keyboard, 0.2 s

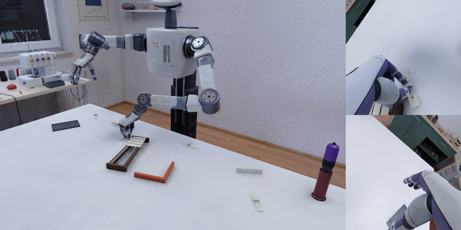R -450 324 1256, 0 100 0, -59 0 -81, 96, tips 15 -12 123, 21 106 124, 4 106 125, -13 107 122, -28 104 102. L -235 600 1171, 0 100 0, 96 0 27, 0, tips 15 -40 125, 16 -58 125, 7 -44 65, -10 -41 58, -21 -40 53. Base. Camera 617, 0 38 93, 100 -1 0

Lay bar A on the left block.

L> r3 middle 0 -1 -1
